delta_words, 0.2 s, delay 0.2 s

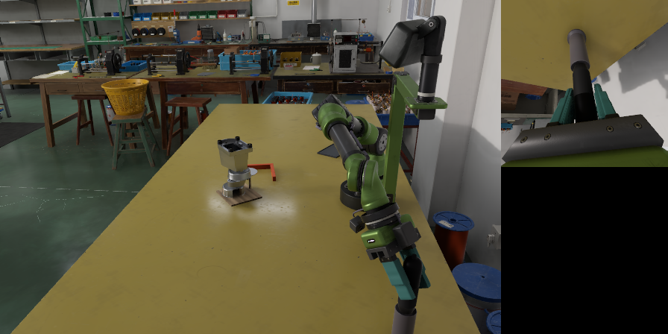R 276 493 580, 35 81 -46, 81 -1 59, 37. Camera 648, -1 39 92, 100 4 0

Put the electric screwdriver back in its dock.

R right 1 down 2 near 1 tipaway 0 open 23
